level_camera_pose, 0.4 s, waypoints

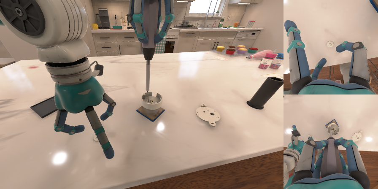R 16 27 270, 0 100 1, 86 0 -50, 25, tips 0 -18 122, 20 0 123, 0 20 122, -18 0 122. L -119 205 164, -1 100 0, 77 1 64, 38, tips 0 26 111, 93 0 111, 0 -25 111, -96 0 108. Base. Head -5 35. Camera 261, 0 58 82, 100 0 0
R504507317500600501586500450025t500500500i500500500m500500500r500500500 L470551291499600500577501564038t500500500i500500500m500500500r500500500 B500500500 E500500

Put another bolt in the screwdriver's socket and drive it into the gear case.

R504508317500600501586500450010t500531477i458498465m500459465r540498464 L470552291499600500577501564037i503500497 B499500500 E501500
